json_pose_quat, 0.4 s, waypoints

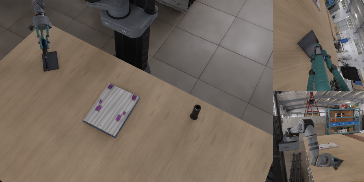R 462 -311 64, 67 63 -40, 9 46 88, 30. Base. Camera 1206 814 1475, -46 -27 -84, -52 85 2
{"arm": {"position": [0.462, -0.311, 0.064], "rotation": [0.287, 0.223, 0.805, 0.468], "gripper": 0.030}, "base": [0.000, 0.000, 0.000]}

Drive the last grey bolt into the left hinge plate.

{"arm": {"position": [0.463, -0.309, 0.071], "rotation": [0.287, 0.222, 0.805, 0.469], "gripper": 0.010}}
